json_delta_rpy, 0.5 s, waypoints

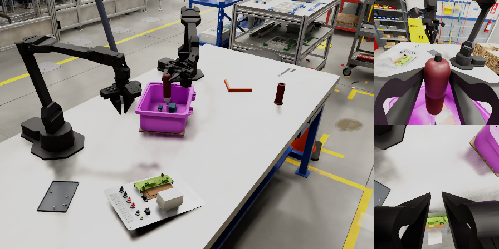R 333 -359 202, 2 0 -100, 30 95 1, 18. L 322 -74 227, -7 -97 -25, -100 7 1, 35. Camera 1162 -1195 852, -47 72 -52, 83 56 3

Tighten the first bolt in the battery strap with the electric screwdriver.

{"right": {"position": {"x": 0.1, "y": -0.1, "z": -0.2}, "rotation": {"roll": 0.0, "pitch": 0.1, "yaw": -0.1}, "grip": 0.27}, "left": {"position": {"x": -0.1, "y": 0.2, "z": 0.0}, "grip": 0.38}}
